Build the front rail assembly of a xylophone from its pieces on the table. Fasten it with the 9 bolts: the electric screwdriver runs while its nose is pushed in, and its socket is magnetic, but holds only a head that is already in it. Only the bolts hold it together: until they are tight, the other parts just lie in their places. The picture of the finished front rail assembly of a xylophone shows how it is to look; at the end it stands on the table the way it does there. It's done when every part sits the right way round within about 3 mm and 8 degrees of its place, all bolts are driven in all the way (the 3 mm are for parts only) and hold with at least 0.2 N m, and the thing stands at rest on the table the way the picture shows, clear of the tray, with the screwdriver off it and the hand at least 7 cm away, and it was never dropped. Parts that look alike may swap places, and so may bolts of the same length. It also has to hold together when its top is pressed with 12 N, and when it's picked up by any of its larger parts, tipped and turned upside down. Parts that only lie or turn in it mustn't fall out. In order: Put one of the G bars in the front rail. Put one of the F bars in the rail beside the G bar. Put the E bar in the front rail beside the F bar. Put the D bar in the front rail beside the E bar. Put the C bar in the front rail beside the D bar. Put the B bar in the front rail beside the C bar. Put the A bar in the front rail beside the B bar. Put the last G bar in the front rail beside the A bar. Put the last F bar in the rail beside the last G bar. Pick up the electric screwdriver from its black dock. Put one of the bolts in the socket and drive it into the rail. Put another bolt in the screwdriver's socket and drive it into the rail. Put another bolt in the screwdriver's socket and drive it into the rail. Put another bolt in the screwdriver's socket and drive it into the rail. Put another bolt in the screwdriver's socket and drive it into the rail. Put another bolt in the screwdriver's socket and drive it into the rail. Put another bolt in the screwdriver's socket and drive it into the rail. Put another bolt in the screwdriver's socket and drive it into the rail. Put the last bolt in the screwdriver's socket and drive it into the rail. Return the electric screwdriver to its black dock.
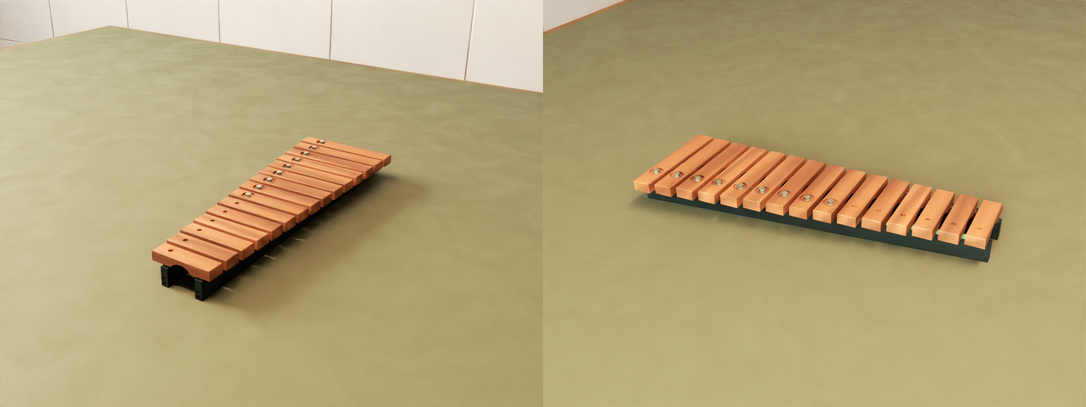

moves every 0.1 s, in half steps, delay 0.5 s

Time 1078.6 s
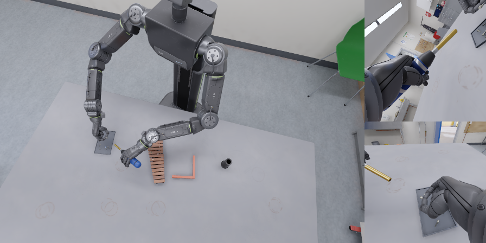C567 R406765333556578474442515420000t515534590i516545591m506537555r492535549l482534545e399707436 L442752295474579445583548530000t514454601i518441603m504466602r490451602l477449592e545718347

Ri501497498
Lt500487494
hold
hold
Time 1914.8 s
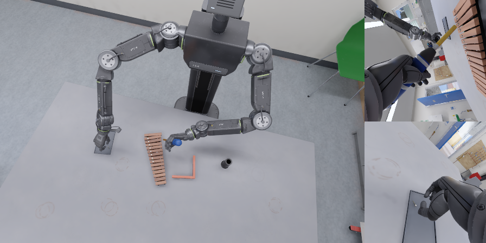C567 R405770322500600501452501412004t514527591i515551592m505537563r492534555l482533550e426679401 L497739309453528416588525459000t519452602i517443603m505463605r490458600l476456590e610711343

Lt500483491m501506497
Lm501508496
hold
Lm501505497
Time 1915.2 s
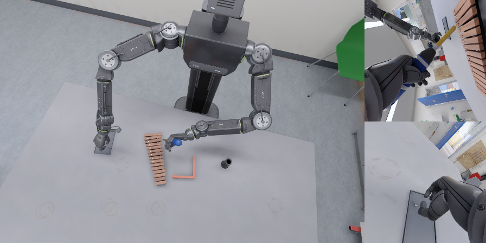C567 R405770322500600501452501412004t514527591i515551592m505537563r492534555l482533550e426679401 L497739309453528416588525459000t520451601i517442603m503463605r490458600l476456590e610711343

hold
hold
Lm500506497
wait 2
Ll501500500
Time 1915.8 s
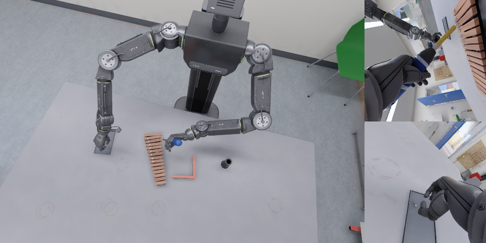C567 R405770322500600501452501412004t514527591i515551592m505537563r492534555l482533550e426679401 L497739309453528416588525459000t519452602i517443603m504463605r490458600l476456590e610711343

hold
hold
Ll501501500
hold
Ll500501500
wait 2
R504504501
R504520501500498500500 Lt500483490
R504536501
R502550501500496500500
R502554501 Lt500486492m500504498
R502546501 Lt499486493
R504532499 Lm500504498
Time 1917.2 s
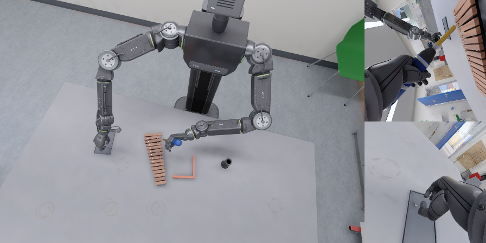C567 R405771322500600501452501412004t514527591i515551592m505537563r492534555l482533550e426679400 L497739309453528416588525459000t520452602i517443603m504463604r490458600l477456590e610711343

R502516500499500502500 Lt499485492i500508498m500507496
Lt500482490m499509495
R503502503i499501501 Lm499508496
R503502503500500500500 Lt500483491m500500501
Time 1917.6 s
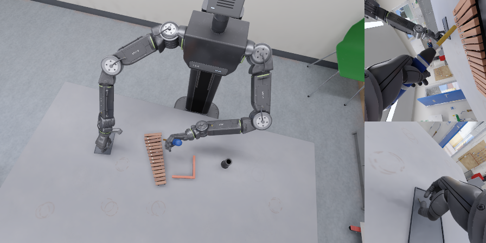C567 R405778322501600501453501411004t514527591i515551592m505537563r492534555l482533550e429684397 L497739309453528416588525459000t520450601i518442603m504464604r490458600l477456590e610711343

Ri499502501 Lt500484491
Rt501500500i500501501 Lm500501500
Rt501503499i500498499m500500499l500500499 Lm500505498
Rt501506498i501495498m501500497r500500497l500500498 Lt499485492m500505497
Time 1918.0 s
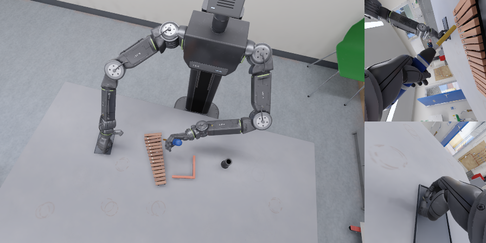C567 R405783322500600500454500411003t514527590i516550591m505537563r492534555l482533550e431688395 L497739310453528416588525459000t520452602i518443603m504465603r490458600l477456590e610711343

Rt501508497i501493497l501500498
Rm500500497l501500498 Lm501501500
Rt500504498m500500497r500500498l501501498 Lm500498501
Rt500503499i500497499r500500498l500500498 Lm500499501
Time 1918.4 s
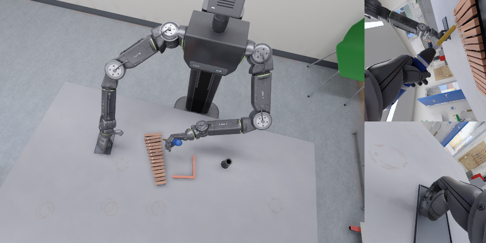C567 R405783322500600500454500411003t514528590i515550591m505537563r492534555l482533550e431688395 L497739309453528416588525459000t520451601i518443603m504462605r490458600l477456590e610711343

Rm500500497r500500498l500500498 Lm501504498
Rt500502500i500497500r500500498l500500498 Lm501506497
Rm500500497r500500498
Rt500500501i500499500r500500498l500500498
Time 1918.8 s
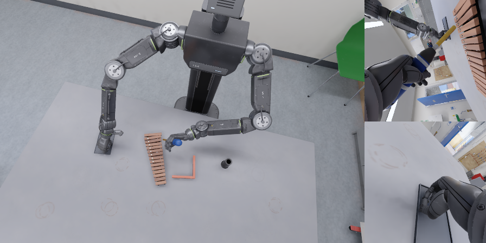C567 R405783322500600500454500411000t515533588i516545589m506537560r492534553l482533548e431688395 L497739309453528416588525459000t520451602i518443603m503464604r490458600l476456590e610711343

Rt500499501i500500501m500501498r500501499l500501499 Lt499484491m501502499
Rm500501500l500501500 Lm501501500
Rt500499501i500501501m500500502r500501501l500500501
Rt499497501i499502501m500499504r500500503l500499503 Lt499485492m500505498
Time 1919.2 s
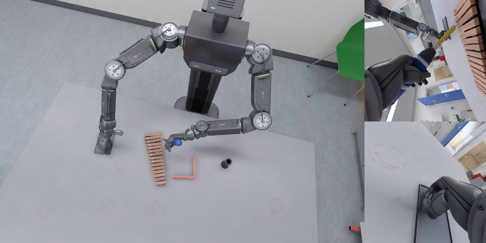C567 R405783322500600500454500411000t515534588i516545589m505537556r492534550l482533546e431688395 L497739309453528416588525459000t520451602i518443603m504462605r490458600l476456590e610711343

Rm500499505r500499504l500499503 Lt499486492m500507496
Rl500499503 Lm501506497
Rt500499501m500500503r500500503l500500502 Lt499485492m500503499
Rl500500502 Lm500508495
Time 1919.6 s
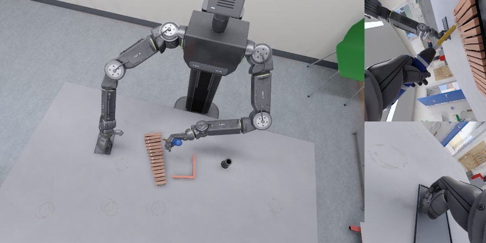C567 R405783322500600500454500411000t515533589i516545590m505537554r492534549l482534544e431688395 L497739309453528416588525459000t520451601i518443603m503463605r490458600l476456590e610711343

Ri500501501m500500502
Rt500503499i500498500m500501500r499500500l501500500 Lm500503498
Rm500500498r500500498l500500498 Lt499484491m500496503
Lm499495504
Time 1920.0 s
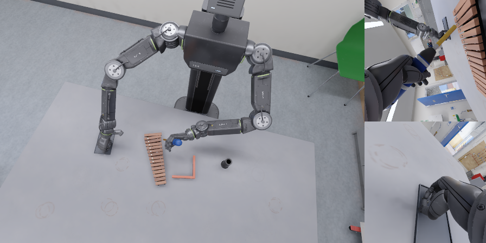C567 R405783322500600500454500411000t515532590i516546590m505536559r492534552l482533547e431688395 L497739309453528416588525459000t520451601i518443603m504464604r490458600l476456590e610711343

Rm500500497r500500498l500500498 Lm500498501
Rm500500497r500500498l500500498 Lt499486492m501506497
Rr500500498
Ri500498500m500500498r500500498l500501498
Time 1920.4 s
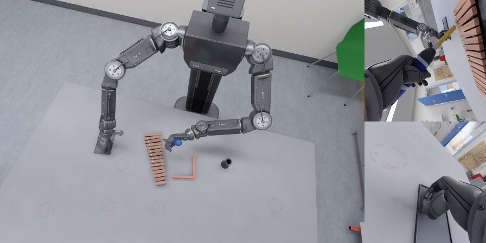C567 R405783322500600500454500411000t515532590i516546590m505536561r492534554l482533549e431688395 L497739309453528416588525459000t520452602i518443603m504466602r490458600l477456590e610711343

Rm500501498r500501498 Lm501502499
hold
Lt498486493m500502499
Lm500505497
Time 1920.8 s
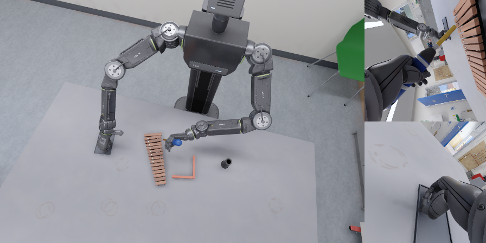C567 R405783322500600500454500411000t514533589i516545590m505537558r492534552l482533547e431688395 L497739309453528416588525459000t520450601i518442603m503461606r490458600l477456590e610711343

hold
Lt499483491m501502499
Lm500499501l499500500
Lt500483490
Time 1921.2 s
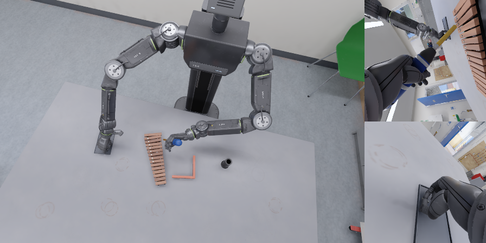C567 R405783322500600500454500411000t514533589i516545590m505538555r492535549l482534545e431688395 L497739309453528416588525459000t520450601i518442603m504463605r490458600l477456590e610711343

Rt501502500 Lm501504499
Lt500484491m501505498
Lt499486493l501500500
Lm500506497
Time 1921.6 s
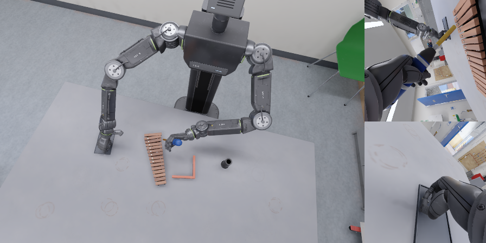C567 R405783322500600500454500411000t514533589i516545590m505538555r492535549l482534545e431688395 L497739309453528416588525459000t519452602i518443603m503463604r490458600l476456590e610711343

Lt499485492m501504498
Lt500483490m501502499
R505500503500500502500 Lt500482490m501501500
R505500503504500507500 Lt499484491m501504497
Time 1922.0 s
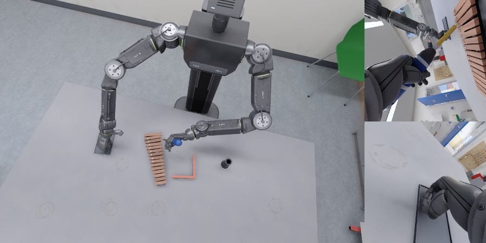C567 R405783322500600500454500411000t515533589i516545590m505538555r492535549l482534545e431688395 L497739309453528416588525459000t520450601i518442603m503463605r490458600l475456590e610711343

R507498502508500516500 Lt499486492m501505497
R507496502512500524500 Lm501506496
R507494502513500528500 Lm500507496
R506492500513500528500t500502499i501497498 Lm499508495l501501500
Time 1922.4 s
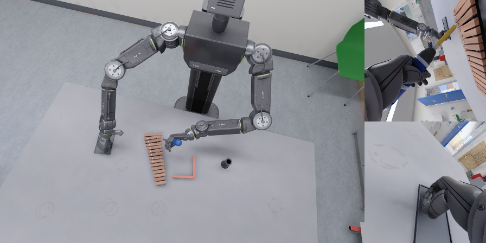C567 R405783322500600500454500411000t515534589i516545591m505538555r492535549l482534545e431688395 L497739309453528416588525459000t520451601i518443603m504463605r490458600l476455590e610711343

R508488500516500529500
R508482500517500533500 Lm500500501
R510476499519502534500i500497499 Lm500498502
R516474504519510534500e516492467
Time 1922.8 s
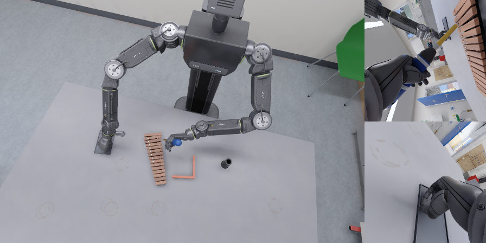C567 R405783322493600504454501411000t515533590i516545591m505538555r492535549l482534545e431688396 L497739309453528416588525459000t520451601i518443603m505464604r490458600l476455590e610711343

R523478511518522529500 Lm500503499
R533482514514532521500t500503499 Lm500505498
R536486518510540514500
R538492521506544509500 Lm500503499
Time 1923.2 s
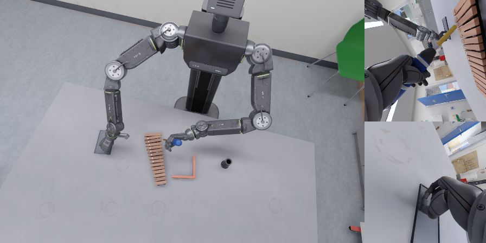C567 R405781322473595515454500411000t515533590i516544590m505538555r492535549l482534545e432688394 L497739309453528416588525459000t520451601i518443603m504465603r490458600l477456590e610711343

R539494523503546505500 Lm500501500
R538496525502548501500 Lm500500501
R537496524500548500500 Lm500501499
R535496524500548500500e524510473
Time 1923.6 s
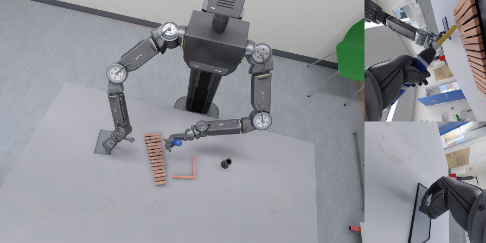C567 R409777324461588528443501418000t515533590i516544591m505538555r492535549l482534545e434687389 L497739309453528416588525459000t520451601i518443603m504464604r490458600l477456590e610711343

R537498524500546500500 Lm501504498l499500500
R537502524498546499500e524500471 Lm501502499
R535506524493544496500e519496477
R526512520482534492500e502488491 Lm500503498
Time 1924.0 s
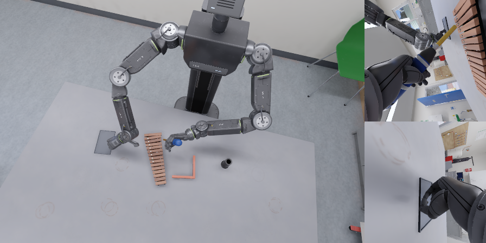C567 R415776328468586539423500437000t515533590i516544591m505538555r492535549l482534545e438689385 L497739309453528416588525459000t520451601i518443603m503463606r490458600l477456590e610711343

R517518518470524489500 Lm500504498
R508522515462512487500 Lm500503499l501500500
R501520512457506486500 Lm501500501
R500516508455502487500 Lm501499501
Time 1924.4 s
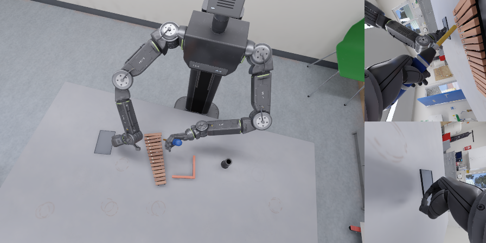C567 R420776331479587545410500457000t515533590i516544591m505538555r492535549l482534545e441690382 L497739309453528416588525459000t520451601i518443603m503463605r490458600l476456591e610711343

R500512508457500486500i501497498 Lm501501500
R502506508462500489500 Lm501505497
R501504506469500491500i501498499 Lm501507496
R501502506480500495500t500501500i500499500
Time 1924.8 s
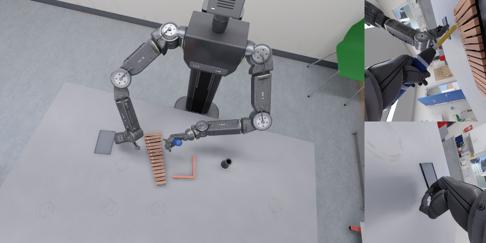C567 R424780334491595531404500473000t515534590i516544591m505538555r492535549l482534545e439689383 L497739309453528416588525459000t520451601i518443603m503464605r490458600l476456591e610711343

R501500504t500499500i500501500
Rt500498500i499502500 Lm499508495
Ll501501500
Ri499502500m500500502r500500501l500500501 Lm499507496
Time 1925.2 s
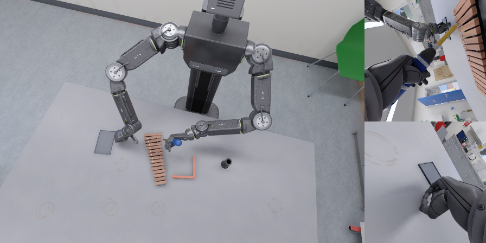C567 R424783334498600509404500473000t515534590i516544591m505538555r492535549l482534545e433688392 L497739309453528416588525459000t520451601i518443603m504462606r490458600l476455591e610711343

Rt500498500i499504500r500498503 Lm500501500
Rt500497500m500498504 Li500508498m499498502
Ri500503501m500499504r500498503l500500501 Lm500499501
Ri500502501m500500502r500500502l501498503 Lm500502499
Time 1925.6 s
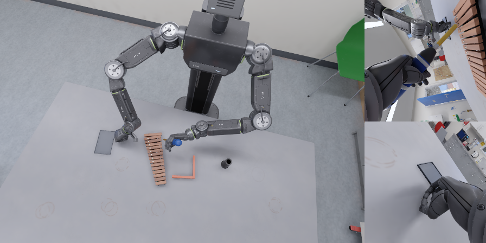C567 R424783334500600501404500473000t515533590i516545591m505538555r492535549l482534545e431688395 L497739309453528416588525459000t520451601i518443603m505465603r490458600l476455591e610711343

Rt500498500i500502500m500500502r500500502 Lm500502499
R502494501m500500503 Lm500503498
R502488501i500501500r500500502l500500502 Lm500503499l499500499
R502474501 Lm500501500
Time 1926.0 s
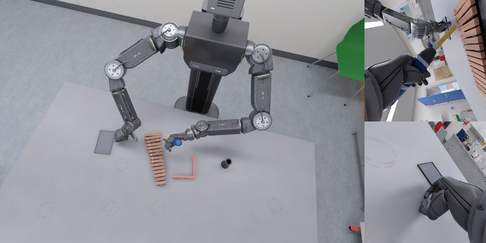C567 R424783334500600501404500473000t515530590i515549591m506536558r492533552l482534546e431688395 L497739309453528416588525459000t520451601i518443603m504464604r490458600l477456591e610711343

R502460501 Lt500485492
R504448501 Ll500501500
R504446501
R502458501
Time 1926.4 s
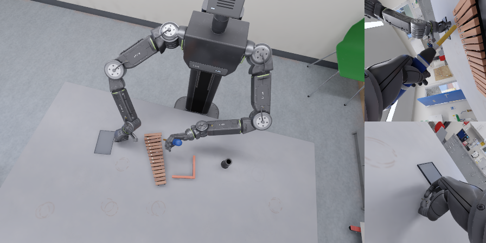C567 R424783334500600501404500473003t515528590i515551591m506536561r492533554l483532548e431688395 L497739309453528416588525459000t520451601i518443603m504464604r490458600l477456591e610711343

Lm501503499l501500500
R502492501
hold
Lm500506497
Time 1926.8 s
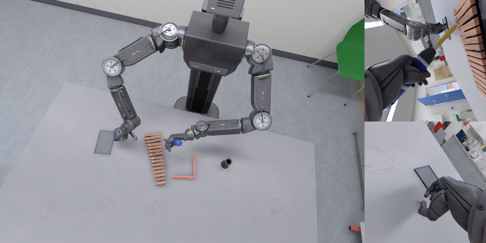C567 R424776334500600501404500473003t515528590i515551592m506536562r492533555l482533550e429685397 L497739309453528416588525459000t520451601i518443603m503463605r490458600l476456590e610711343

hold
Lm500505497
Lm501499501
hold
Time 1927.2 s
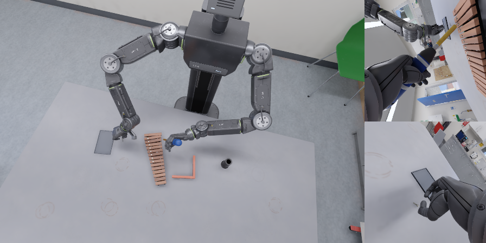C567 R424773334500600501404500473003t515528590i515551592m506536562r492533555l482533550e428683399 L497739309453528416588525459000t520451601i518443603m504462606r490458600l477456590e610711343

hold
Lm501505497l499500500
Lm501508496
Lm501507496
Lm500504498
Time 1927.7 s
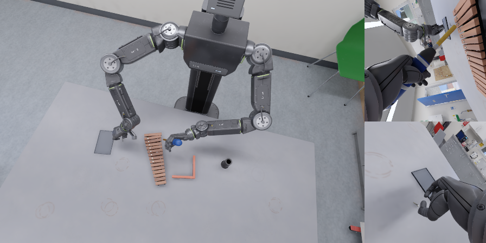C567 R424773334500600501404500473003t515528590i515551592m506536562r492533555l482533550e428683399 L497739309453528416588525459000t520451601i518443603m503464604r490458600l477456590e610711343

Lm500503498l501500500
Lm500506497
Lm500501500
Lm500500501
